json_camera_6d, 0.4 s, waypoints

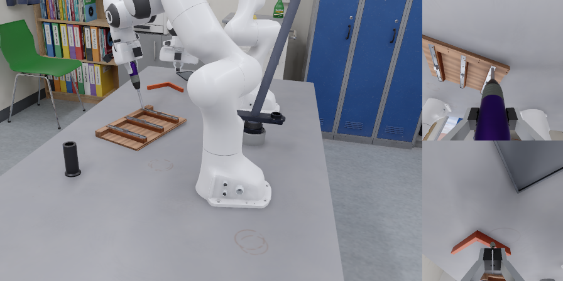R -173 -374 2015, -10 98 17, 99 11 -6, 2. L -317 -286 1556, 23 94 27, 20 -31 93, 35. Camera 632, 5 -90 -44
{"right": {"position": [-0.173, -0.374, 2.015], "rotation": [0.078, -0.167, 0.983, 0.992, 0.113, -0.060], "gripper": 0.002}, "left": {"position": [-0.317, -0.286, 1.556], "rotation": [-0.953, 0.154, 0.262, 0.205, -0.313, 0.927], "gripper": 0.035}}

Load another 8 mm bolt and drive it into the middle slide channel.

{"right": {"position": [-0.209, -0.361, 1.955], "rotation": [0.500, 0.065, 0.864, 0.857, 0.109, -0.504], "gripper": 0.002}, "left": {"position": [-0.310, -0.326, 1.526], "rotation": [-0.951, 0.162, 0.264, 0.203, -0.318, 0.926], "gripper": 0.000}}
